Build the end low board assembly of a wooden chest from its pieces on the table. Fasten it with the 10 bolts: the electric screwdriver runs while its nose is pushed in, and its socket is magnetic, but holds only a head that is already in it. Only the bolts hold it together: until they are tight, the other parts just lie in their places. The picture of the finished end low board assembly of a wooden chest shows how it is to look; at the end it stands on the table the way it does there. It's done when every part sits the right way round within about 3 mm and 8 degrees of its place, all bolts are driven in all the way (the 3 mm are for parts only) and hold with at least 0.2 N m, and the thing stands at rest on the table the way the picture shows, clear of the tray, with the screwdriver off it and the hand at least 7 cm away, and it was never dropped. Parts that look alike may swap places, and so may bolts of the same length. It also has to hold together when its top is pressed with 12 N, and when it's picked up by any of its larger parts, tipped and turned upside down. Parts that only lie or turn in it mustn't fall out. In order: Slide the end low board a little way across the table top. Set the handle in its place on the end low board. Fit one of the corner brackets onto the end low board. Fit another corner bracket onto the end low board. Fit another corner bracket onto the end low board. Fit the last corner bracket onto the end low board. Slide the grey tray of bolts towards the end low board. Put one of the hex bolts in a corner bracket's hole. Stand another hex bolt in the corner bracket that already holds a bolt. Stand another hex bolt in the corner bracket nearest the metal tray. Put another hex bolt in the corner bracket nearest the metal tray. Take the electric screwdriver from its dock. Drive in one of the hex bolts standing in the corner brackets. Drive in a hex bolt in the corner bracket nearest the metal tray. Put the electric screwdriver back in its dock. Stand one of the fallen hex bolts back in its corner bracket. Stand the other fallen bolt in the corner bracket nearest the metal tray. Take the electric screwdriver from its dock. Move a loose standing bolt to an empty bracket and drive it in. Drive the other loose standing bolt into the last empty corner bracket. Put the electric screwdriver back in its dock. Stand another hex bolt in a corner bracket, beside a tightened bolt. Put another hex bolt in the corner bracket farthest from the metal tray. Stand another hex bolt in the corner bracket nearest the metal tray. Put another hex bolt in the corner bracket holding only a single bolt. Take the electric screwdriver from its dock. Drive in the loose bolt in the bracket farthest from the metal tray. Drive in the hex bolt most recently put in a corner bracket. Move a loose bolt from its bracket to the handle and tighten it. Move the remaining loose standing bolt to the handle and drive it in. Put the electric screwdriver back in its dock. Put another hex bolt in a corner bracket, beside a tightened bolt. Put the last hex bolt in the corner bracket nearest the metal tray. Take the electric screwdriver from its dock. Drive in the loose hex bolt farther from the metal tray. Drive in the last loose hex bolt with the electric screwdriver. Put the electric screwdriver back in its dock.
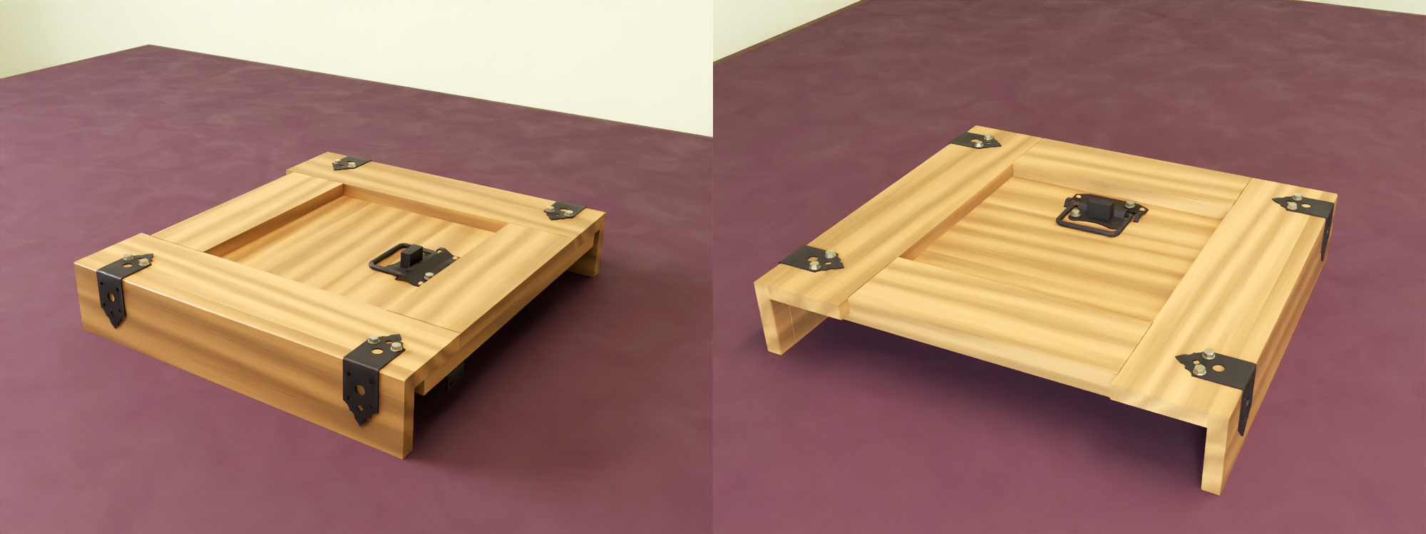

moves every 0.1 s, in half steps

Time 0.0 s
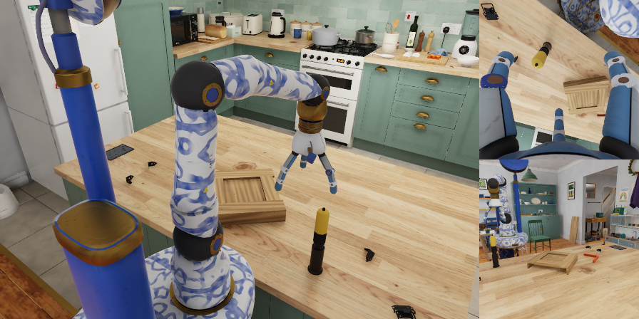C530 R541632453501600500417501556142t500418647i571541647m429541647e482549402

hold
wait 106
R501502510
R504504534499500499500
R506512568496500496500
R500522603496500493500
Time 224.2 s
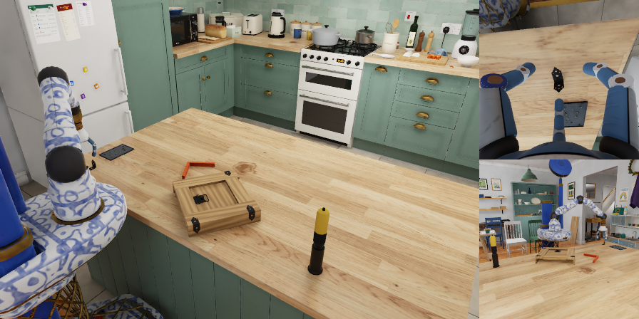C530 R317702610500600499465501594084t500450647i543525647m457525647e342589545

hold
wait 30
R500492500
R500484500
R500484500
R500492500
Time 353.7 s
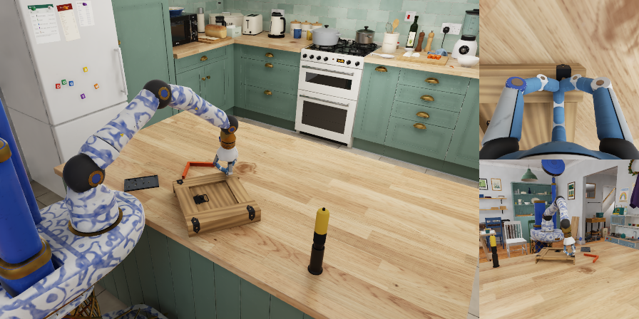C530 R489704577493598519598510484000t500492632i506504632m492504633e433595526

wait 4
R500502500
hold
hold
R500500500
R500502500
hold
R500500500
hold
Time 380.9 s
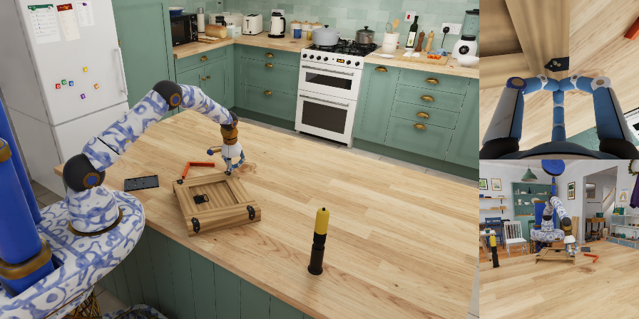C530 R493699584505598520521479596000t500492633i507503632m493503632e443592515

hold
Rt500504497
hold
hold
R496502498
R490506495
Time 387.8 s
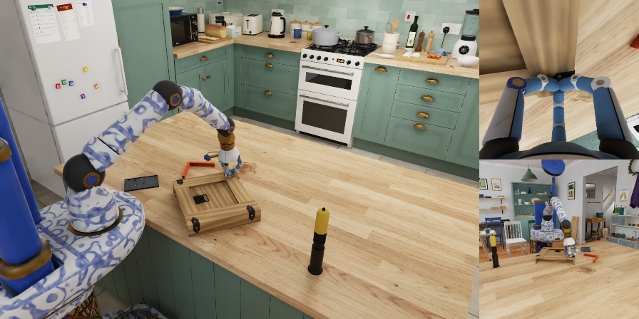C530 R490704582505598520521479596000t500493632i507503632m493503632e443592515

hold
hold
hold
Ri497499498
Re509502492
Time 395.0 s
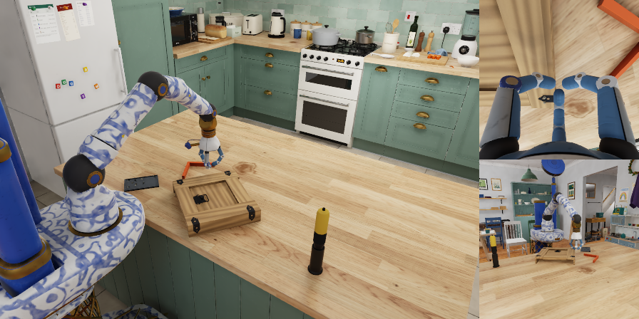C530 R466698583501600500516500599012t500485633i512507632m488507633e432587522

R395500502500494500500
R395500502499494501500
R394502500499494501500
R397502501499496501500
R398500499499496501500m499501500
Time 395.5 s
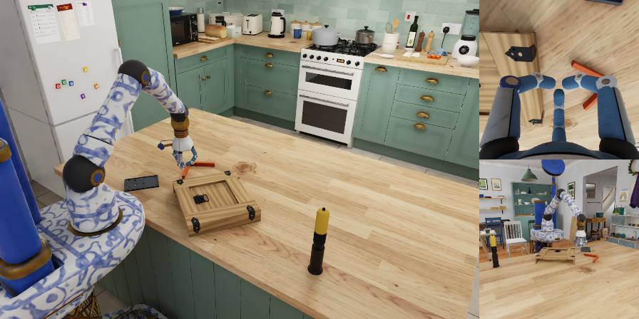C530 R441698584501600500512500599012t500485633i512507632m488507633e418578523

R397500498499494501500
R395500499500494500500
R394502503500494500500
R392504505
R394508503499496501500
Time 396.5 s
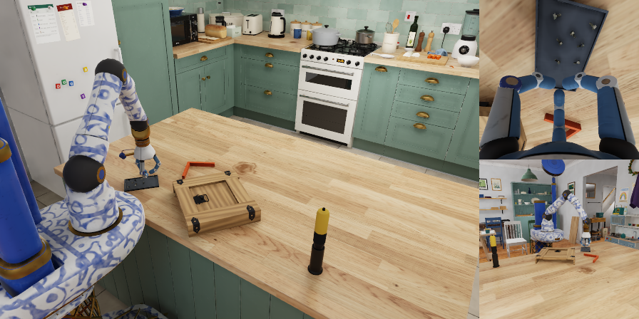C530 R399709584501600499505501600013t500485633i512507632m487508633e397579530

hold
R500502500
hold
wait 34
R499502499497500500500
R494504497489500500500
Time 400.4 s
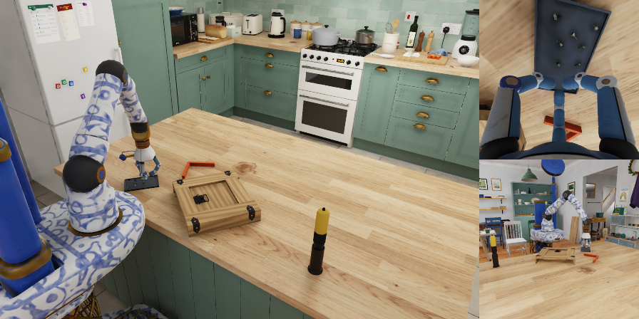C530 R398711584501600498505502600013t500485633i512507632m487508633e398580531

R490508495480500502500t500499500i501501500
R485514495472498502500
R482516495469498502500
R483516494470498503500
R488514492474500502500
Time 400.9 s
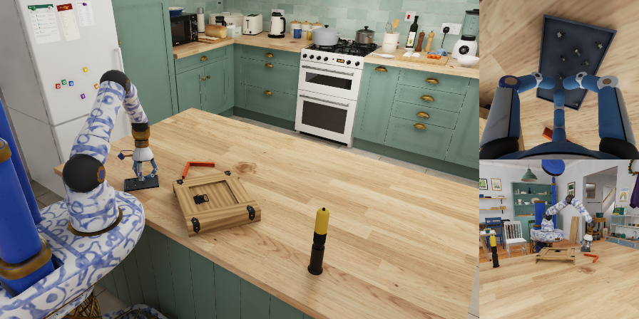C530 R394714581499597475503525597015t500484633i513508632m487508633e396590538

R493512496482500501500
R494510497487500501500
R499510499
R501510499
R501506499
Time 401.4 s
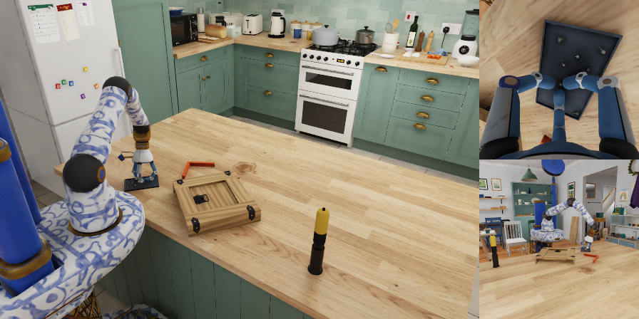C530 R393718579498594465503535594015t500484633i513508632m487508633e396597541

hold
R500500500
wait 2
R500500500
R500502500
R500504500
R500504500
R500504500
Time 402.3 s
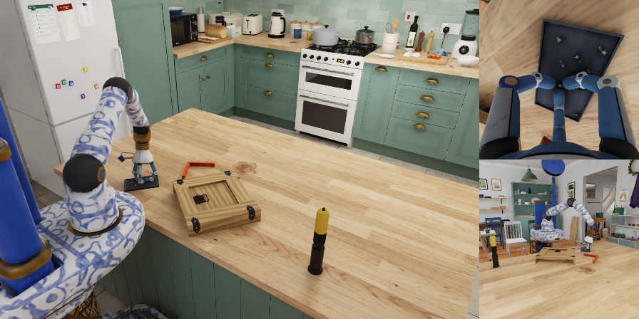C530 R393719580498594466503534594015t500484633i513508632m487508633e396597541

R500504500
R500504500
R500506500
R500500500
Ri500501501
Rm499501501
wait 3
Rm499501501
R500500497t500504500i497498501m503499501
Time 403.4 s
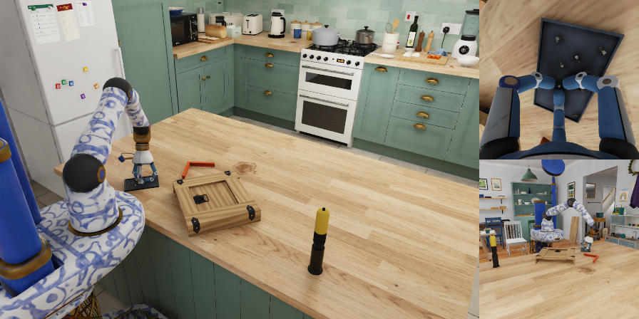C530 R393719580498594466503534594014t500484633i513508632m487507632e396598542

R500504497t500505500i496498501m504498501
R500506500t500505500i496498500m504498500
Rt500505500i496498500m504498500
Rt500505500i496498501m504498501
Rt500505500i496498501m504498501
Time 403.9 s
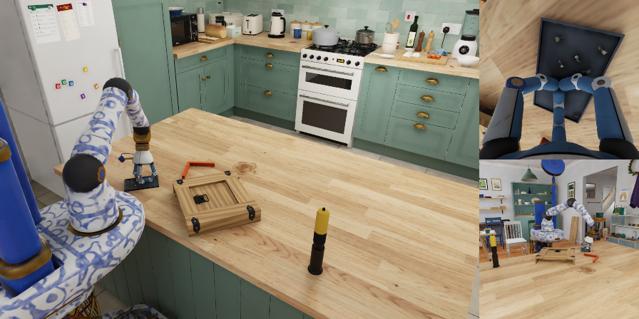C530 R393719580498594466503534594002t500491633i508504633m492504633e396598542

Rt500501499i498500499m502500499
Rt500502497i496498495m504498495
hold
hold
Ri496498497m504498497
hold
Rt500501500
hold
Ri495498497
Rm505498497
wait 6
Rt500501501
hold
hold
hold
hold
Rm506498496
hold
hold
Ri494498496m505498496
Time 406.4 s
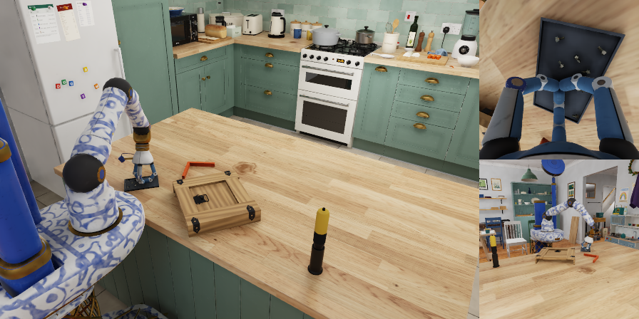C530 R393719580498594466503534594001t500492632i508504632m492504632e396598542

R499500499
R499492499
R500486497500498500500
R503482497503498500500i495498496
R504484496508494500500t500502499i496497498m504498498
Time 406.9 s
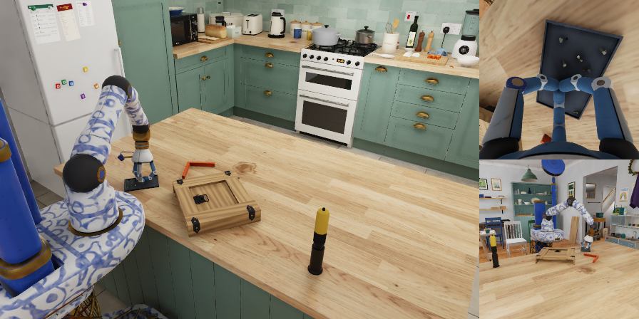C530 R393717579499594467502533594001t500492633i507504631m493504631e396596541

R506488492515486502500
R509494486521478502500
R513498482527474502500i496498497
R515500484530472502500
R513498485528474504500
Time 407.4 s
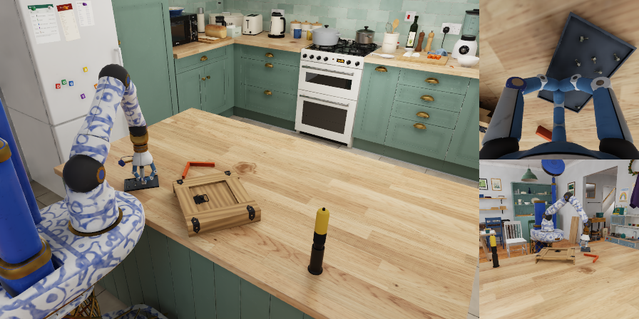C530 R396715577502599489481511597000t500492633i507504632m493504632e398584534

R509500486523480504500
R506502489515486502500
R505506490508492500500m504497497
R505508490
R505508490503500500500
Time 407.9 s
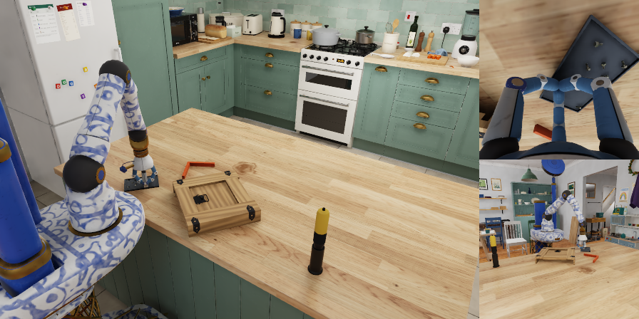C530 R397716575501600499472501596000t500491633i507504632m493504632e400580530

R503506492
R500502492500500500500
R500500492
R502498493
hold
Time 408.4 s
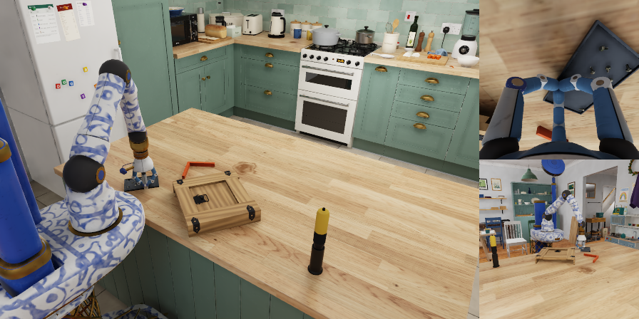C530 R397717573501600500472500596000t500491633i507504632m493504631e401580530

R501496501m504498497
R500492506
R503480506
R504462502
R511442498
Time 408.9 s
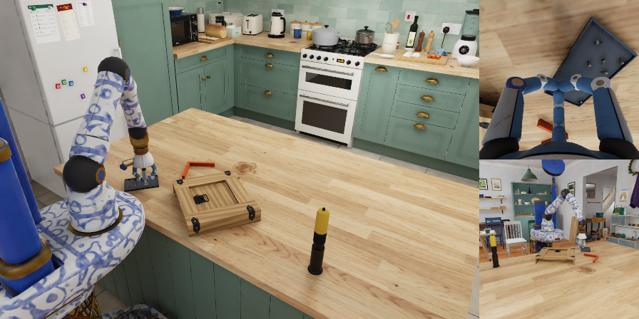C530 R398712574501600500472500596000t500491633i507504632m493504631e401577527

R520422495
R540432490503500500500
R573464484508502503500
R596490479515502505500
R603500478515502505500
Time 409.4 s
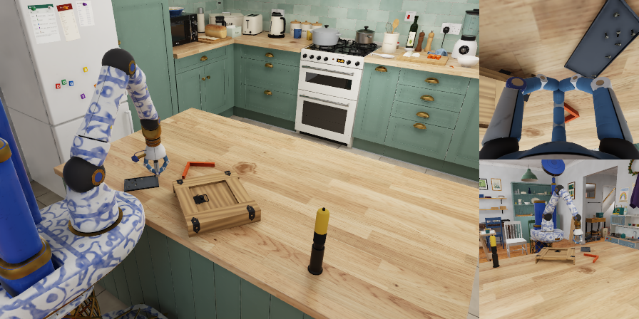C530 R412699571499600507473493596000t500491633i507504632m493504631e410568515

R600502475514502503500
R596504474514502503500
R584504476514502503500
R566504483510502502500
R541502492506502500500
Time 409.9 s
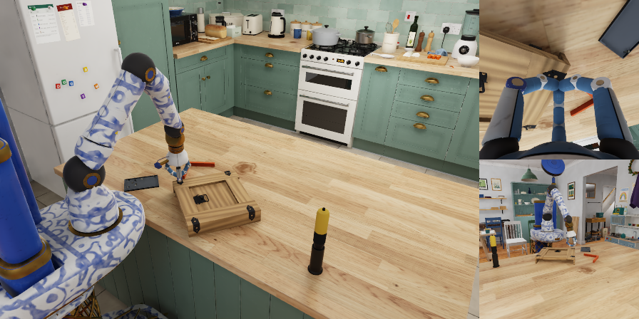C530 R436700565496598519475481595000t500491633i507504632m493504631e427569505

R517500498503502500500
hold
hold
hold
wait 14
R496504496i495498496
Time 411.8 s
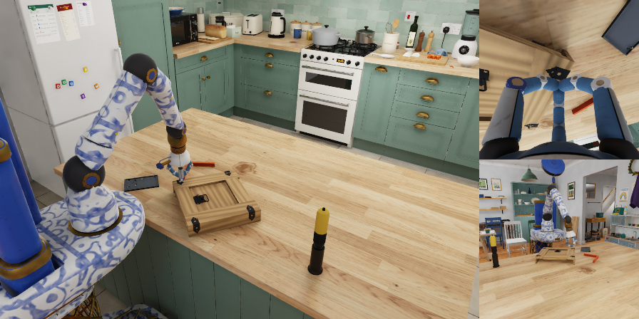C530 R438700565496598520475480595000t500491633i507504632m493504631e429569504

R489508491
R485510490
R486510491
R492510494
R496508498
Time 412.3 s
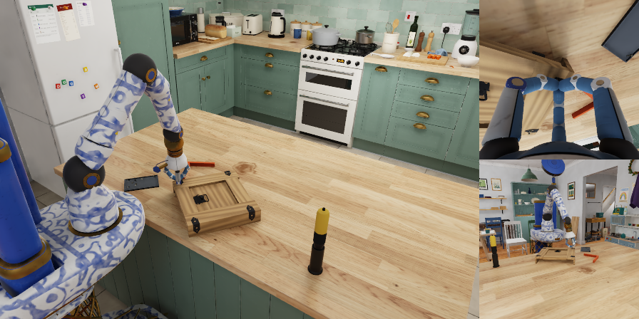C530 R435702563496598520475480595000t500491633i507504632m493504631e428569505

hold
R500502500
hold
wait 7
R500500500
R500502500
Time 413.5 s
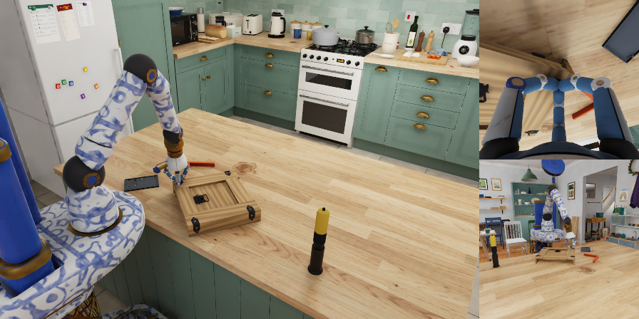C530 R434703563496598520475480595000t500491633i507504632m493504631e428570505

hold
R500500500
hold
hold
hold
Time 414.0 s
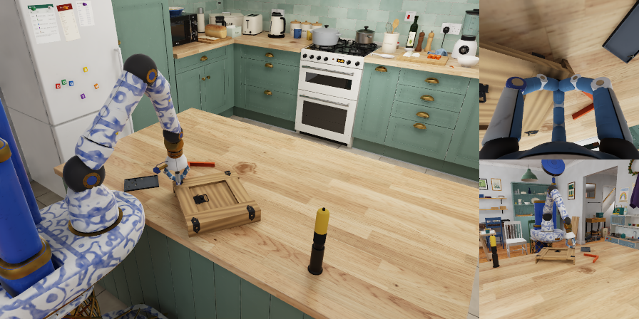C530 R434703563496598520475480595000t500492633i507504632m493504631e428570505

hold
hold
hold
hold
hold
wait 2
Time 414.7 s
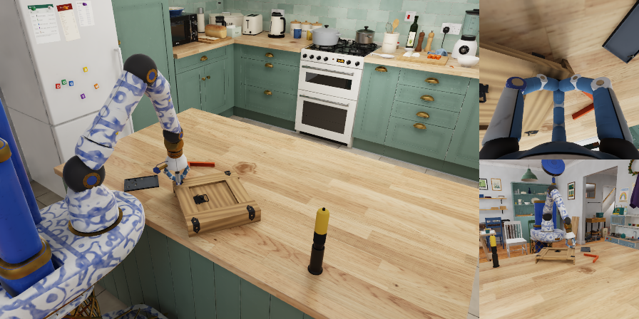C530 R434703563496598520475480595000t500492633i507504632m493504631e428570505

R501500501
hold
R499500501
R497500500
R499500499
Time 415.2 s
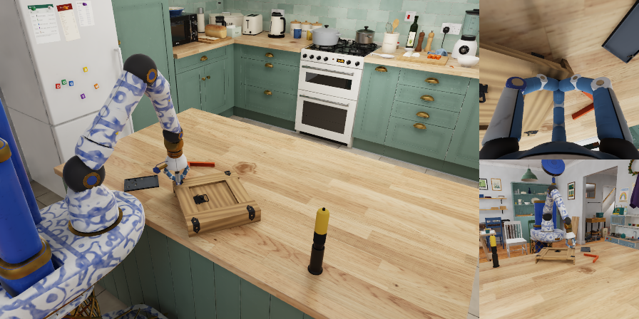C530 R434703563496598520475480595000t500492633i507504632m493504631e428570505

hold
R501502499
hold
hold
R500500500
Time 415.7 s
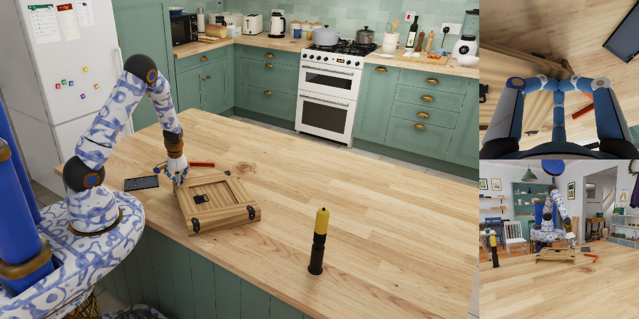C530 R434703563496598520475480595000t500492633i507504632m493504631e428570505

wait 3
Rm505498497
hold
hold
Ri495498495
R500498500
hold
R500498500i496498497m504498497
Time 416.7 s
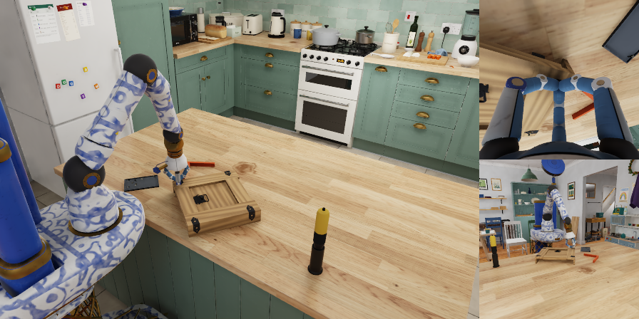C530 R434703563496598520475480595000t500492633i507504631m493504631e428570505

R501498501
hold
hold
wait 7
R501500499
R501502499
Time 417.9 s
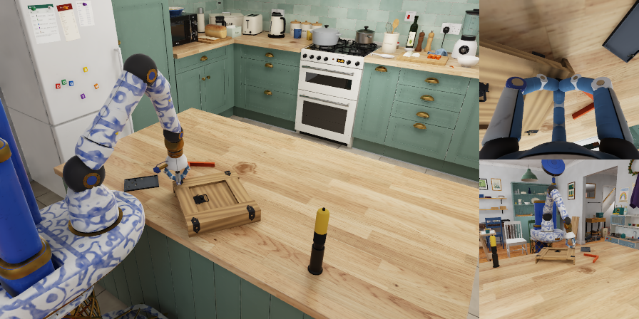C530 R435703563496598520475480595000t500492633i507504632m493504631e428570505

hold
hold
hold
hold
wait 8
R500500500
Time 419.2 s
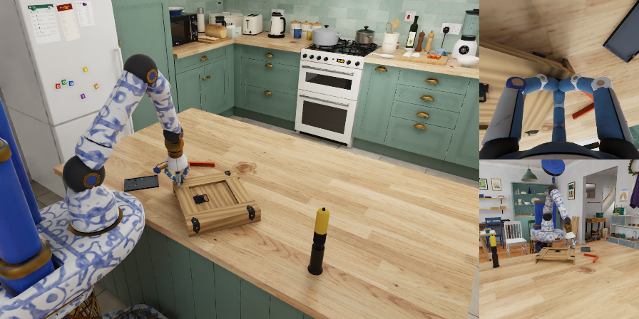C530 R435703563496598520475480595000t500492633i507504632m493504631e429570505

R500502500
hold
R499502501i496497497
hold
R499500499
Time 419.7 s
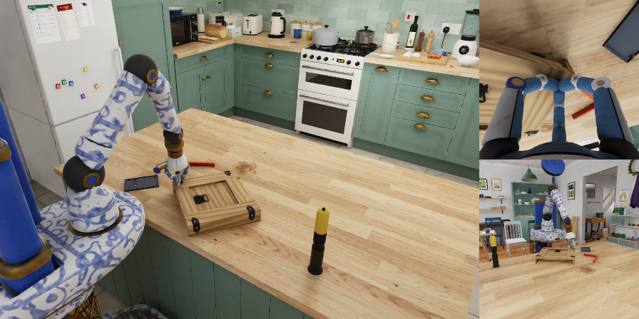C530 R435703563496598520475480595000t500492632i507504632m493504631e429570505

hold
R501500499
hold
hold
hold
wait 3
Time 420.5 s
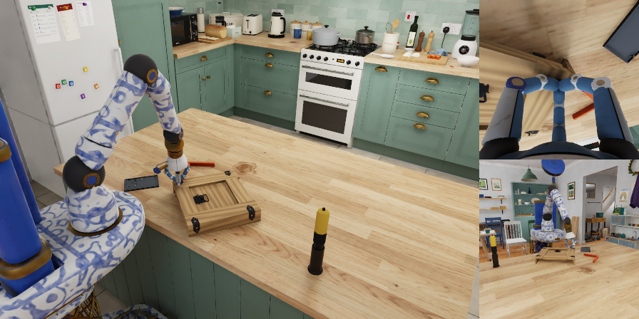C530 R435703563496598520475480595000t500492633i507504632m493504631e429570505

hold
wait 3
R500498500i495498497
R499496501
hold
R499498501m504497498
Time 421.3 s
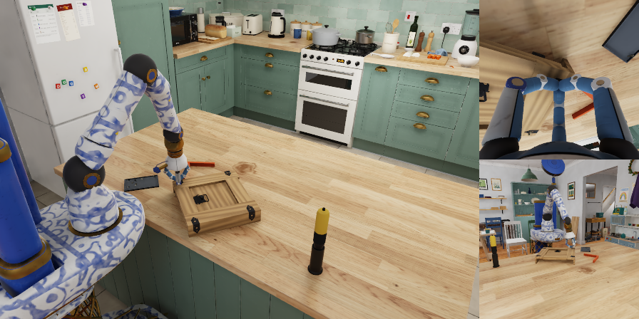C530 R435703563496598520475480595000t500492633i507504632m493504631e428570505

hold
hold
hold
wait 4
R500502500
hold
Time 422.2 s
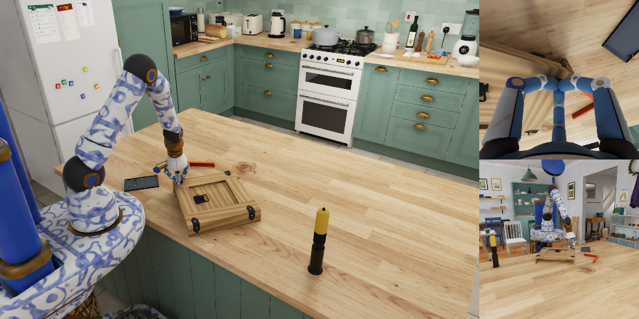C530 R435703563496598520475480595000t500491633i507504632m493504632e428570505

hold
R501500501
hold
Rm503497497
hold
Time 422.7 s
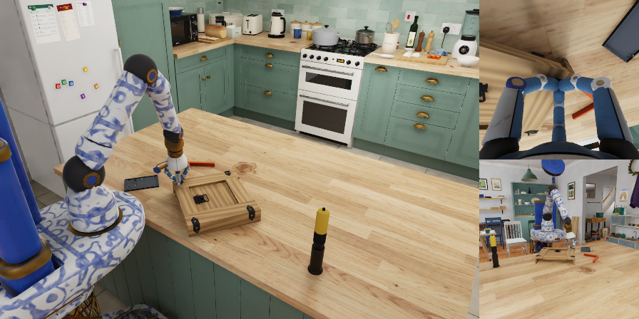C530 R435703563496598520475480595000t500491633i507504632m493504632e428570505

hold
hold
hold
hold
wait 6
R500502500m504498498
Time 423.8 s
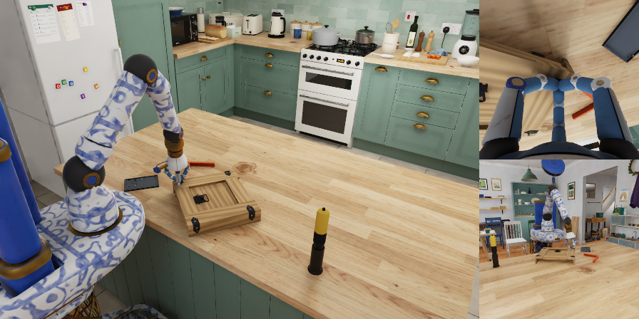C530 R435703563496598520475480595000t500491633i507504632m493503632e428570505

hold
Ri495498496
Rm504498497
R499502499
R499500499i496497496
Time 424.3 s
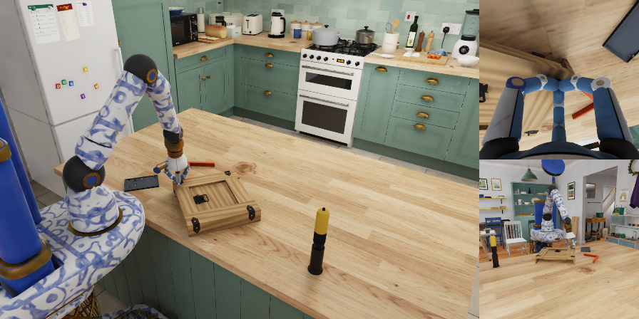C530 R435703563496598520475480595000t500492633i506504632m493504632e428570505

R500500500
hold
hold
hold
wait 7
R500498500
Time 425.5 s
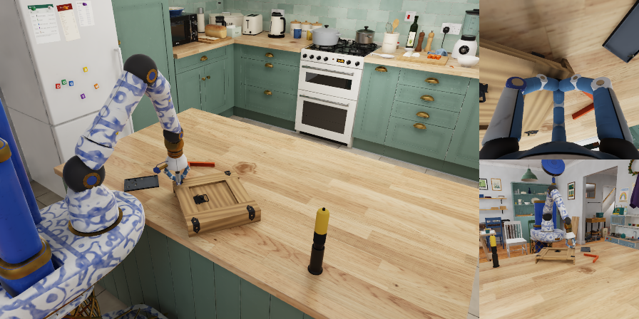C530 R435703563496598520475480595000t500492633i507504632m493504632e428570505

hold
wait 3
Rm505498496
hold
hold
hold
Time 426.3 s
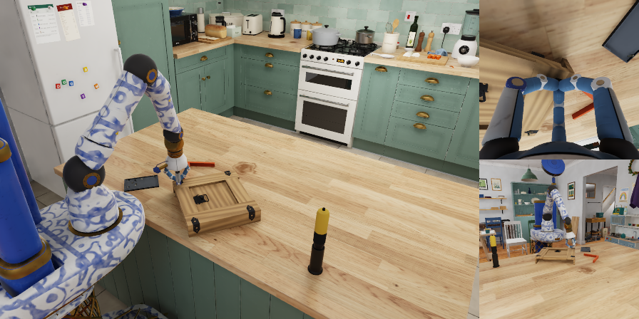C530 R435703563496598520475480595000t500492633i507504632m493504632e428570505

R500500497
hold
hold
Ri496498497
R500502500
hold
